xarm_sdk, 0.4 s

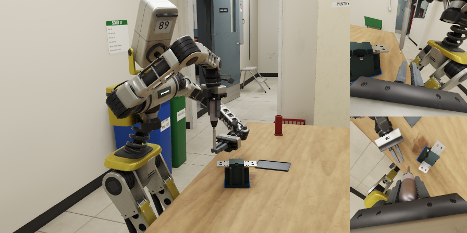R 279 118 283, 0 0 -100, 87 -49 0, 35. L 264 165 99, -33 -93 -15, -94 33 0, 12. Base. Camera 789 -1313 667, -42 87 -25, 90 42 -6
right.set_servo_cartesian([278.8, 118.3, 282.7, -180.0, 0.1, 60.8])
right.set_gripper_position(268)
left.set_servo_cartesian([263.9, 164.9, 99.2, 178.5, -81.5, -108.0])
left.set_gripper_position(95)
base.move(0.0, 0.0, 0.0)

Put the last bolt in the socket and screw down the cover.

right.set_servo_cartesian([349.5, 69.1, 290.4, -179.9, -0.4, 60.7])
right.set_gripper_position(167)
left.set_servo_cartesian([211.4, 205.8, 98.5, 178.5, -81.6, -108.1])
